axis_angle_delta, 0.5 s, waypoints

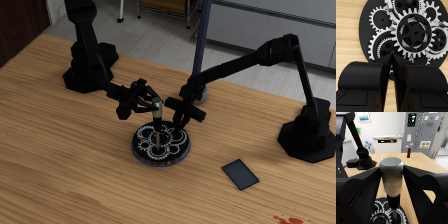R 341 3 241, 0 99 -12, 100 0 3, 34. L 243 30 43, 37 -15 -92, -4 -99 15, 0. Camera 1323 502 1231, -66 -31 -68, -41 91 -1

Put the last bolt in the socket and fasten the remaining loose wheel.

right position: 0.3 0.0 0.0; rotation: -0.01 0.64 0.77 1.3; gripper: 2.4
left position: 0.0 0.0 0.0; gripper: 0.0
